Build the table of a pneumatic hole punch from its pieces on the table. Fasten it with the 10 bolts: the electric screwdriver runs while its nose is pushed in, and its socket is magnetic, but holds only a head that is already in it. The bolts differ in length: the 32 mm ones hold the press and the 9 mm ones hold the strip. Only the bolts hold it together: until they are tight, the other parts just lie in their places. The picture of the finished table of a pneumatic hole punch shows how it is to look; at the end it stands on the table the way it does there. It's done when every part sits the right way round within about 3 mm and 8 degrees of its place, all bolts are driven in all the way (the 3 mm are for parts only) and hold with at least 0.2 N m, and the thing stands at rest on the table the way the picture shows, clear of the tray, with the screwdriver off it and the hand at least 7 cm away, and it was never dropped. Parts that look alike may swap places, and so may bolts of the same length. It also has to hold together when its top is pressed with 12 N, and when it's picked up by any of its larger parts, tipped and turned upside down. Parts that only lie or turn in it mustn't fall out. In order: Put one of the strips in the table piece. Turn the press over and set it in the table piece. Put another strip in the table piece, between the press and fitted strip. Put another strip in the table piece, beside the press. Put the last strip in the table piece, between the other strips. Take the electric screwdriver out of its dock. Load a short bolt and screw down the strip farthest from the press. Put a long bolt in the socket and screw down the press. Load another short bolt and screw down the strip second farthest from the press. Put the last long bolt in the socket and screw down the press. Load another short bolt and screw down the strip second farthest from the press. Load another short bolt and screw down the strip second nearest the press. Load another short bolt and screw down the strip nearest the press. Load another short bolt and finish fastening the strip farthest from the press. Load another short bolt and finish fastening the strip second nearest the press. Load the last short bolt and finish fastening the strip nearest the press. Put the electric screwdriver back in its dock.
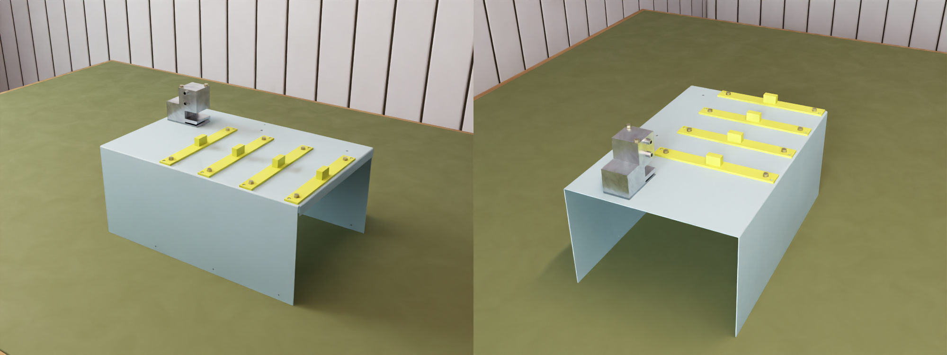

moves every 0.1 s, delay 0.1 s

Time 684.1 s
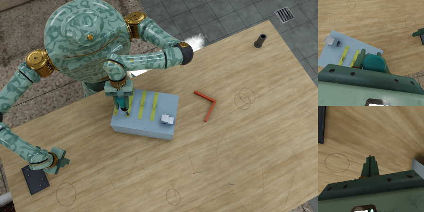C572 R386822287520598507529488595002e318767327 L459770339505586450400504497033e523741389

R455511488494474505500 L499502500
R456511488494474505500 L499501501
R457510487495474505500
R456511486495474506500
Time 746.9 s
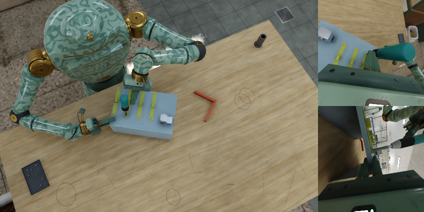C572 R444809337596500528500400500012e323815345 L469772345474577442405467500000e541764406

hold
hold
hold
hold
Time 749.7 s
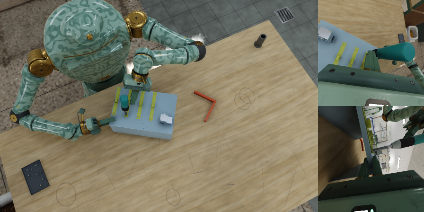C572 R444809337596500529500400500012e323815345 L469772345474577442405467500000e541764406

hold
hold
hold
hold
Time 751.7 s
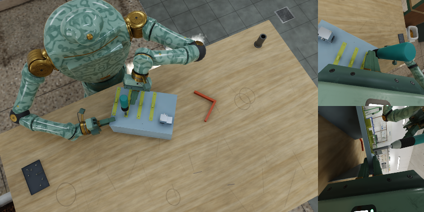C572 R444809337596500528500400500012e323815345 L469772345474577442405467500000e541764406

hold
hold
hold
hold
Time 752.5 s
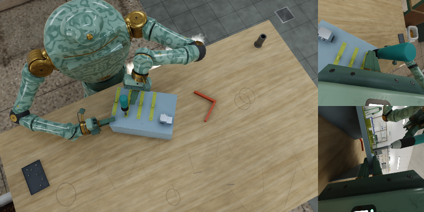C572 R444809337596500528500400500012e323815345 L469772345474577442405467500000e541764406

hold
hold
hold
hold
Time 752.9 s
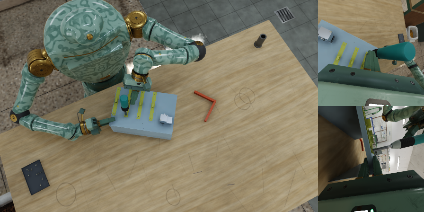C572 R444809337596500529500400500012e323815345 L469772345474577442405467500000e541764406

hold
hold
hold
hold
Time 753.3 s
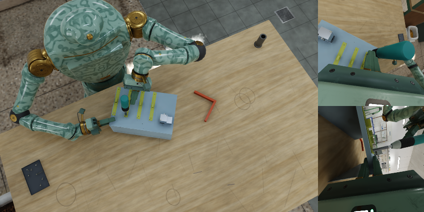C572 R444809337596500529500400500012e323815345 L469772345474577442405467500000e541764406

hold
hold
hold
hold
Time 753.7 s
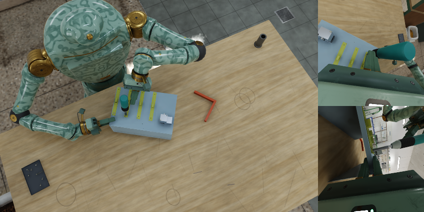C572 R444809337596500529500400500012e323815345 L469772345474577442405467500000e541764406

hold
R501501501
R501498501
hold
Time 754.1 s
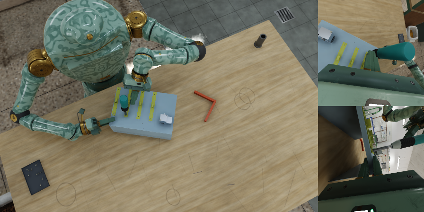C572 R444809337596500529500400500012e323815345 L469772345474577442405468500000e541764406

hold
hold
hold
hold
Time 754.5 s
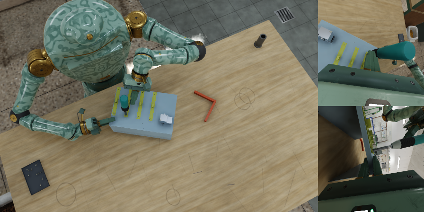C572 R444809337596500529500400500012e323815345 L469772345474577442405467500000e541764406

hold
hold
hold
hold
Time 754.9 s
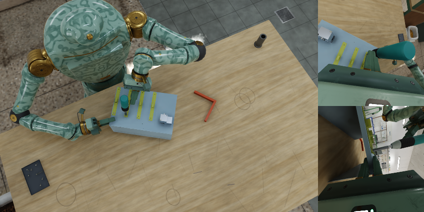C572 R444809337596500529500400500012e323815345 L469772345474577442405467500000e541764406

hold
hold
hold
hold
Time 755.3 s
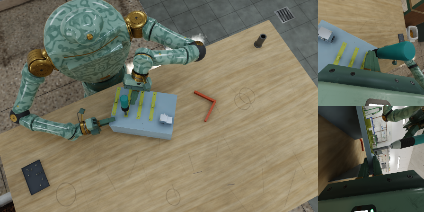C572 R444809337596500529500400500012e323815345 L469772345474577442405467500000e541764406

hold
hold
hold
hold
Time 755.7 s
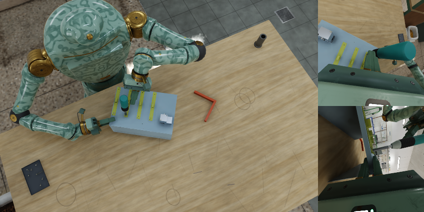C572 R444809337596500529500400500012e323815345 L469772345474577442405467500000e541764406

hold
hold
hold
hold
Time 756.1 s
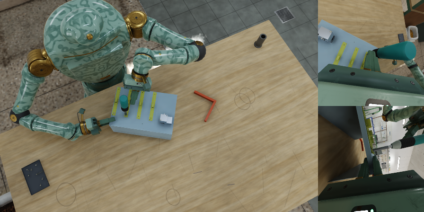C572 R444809337596500529500400500012e323815345 L469772345474577442405467500000e541764406

hold
hold
hold
hold
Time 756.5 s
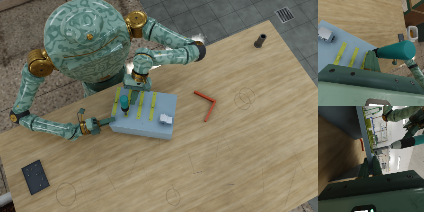C572 R444809337596500529500400500012e323815345 L469772345474577442405467500000e541764406

hold
hold
hold
hold
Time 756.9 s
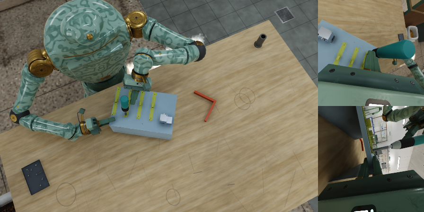C572 R444809337596500528500400500012e323815345 L469772345474577442405467500000e541764406

hold
hold
hold
hold
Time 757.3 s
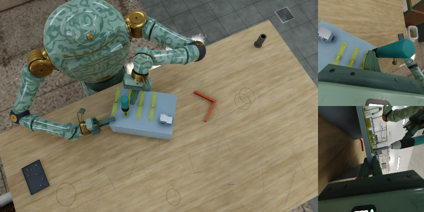C572 R444809337596500529500400500012e323815345 L469772345474577442405467500000e541764406

hold
hold
hold
hold
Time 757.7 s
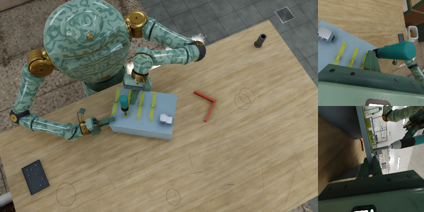C572 R444809337596500529500400500012e323815345 L469772345474577442405467500000e541764406

hold
hold
hold
hold
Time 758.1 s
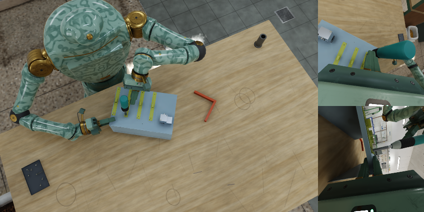C572 R444809337596500529500400500012e323815345 L469772345474577442405467500000e541764406

hold
hold
R500501501
R500499501
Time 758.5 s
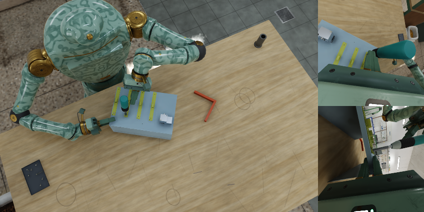C572 R444809337596500529500400500012e323815345 L469772345474577442405467500000e541764406

hold
hold
hold
R501498500
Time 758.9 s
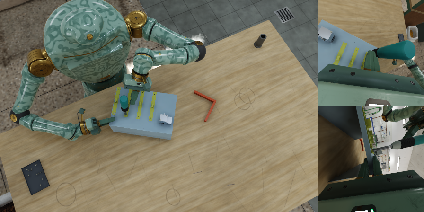C572 R444809337596500528500400500012e323815345 L469772345474577442405467500000e541764406

hold
hold
hold
hold
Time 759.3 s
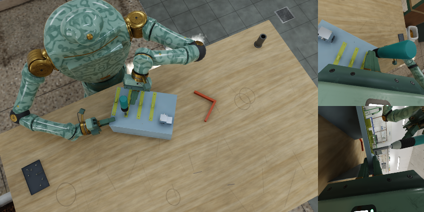C572 R444809337596500529500400500012e324815345 L469772345474577442405467500000e541764406

hold
hold
hold
hold
